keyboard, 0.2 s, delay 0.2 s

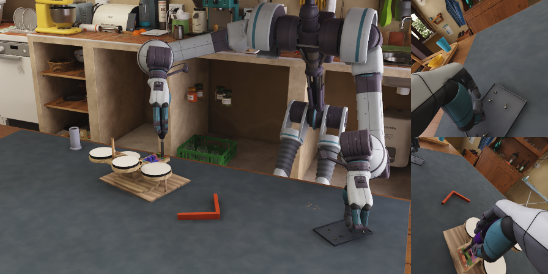R -151 593 1607, 0 100 2, -4 2 -100, 25, tips 21 35 153, 33 78 154, 9 82 154. L 427 758 1198, -3 100 -3, -4 3 100, 0, tips 24 -45 133, 27 -72 135, 8 -54 93. Base. Camera 1547, 0 37 93, 100 0 0

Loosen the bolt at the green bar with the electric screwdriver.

R> q8 x15
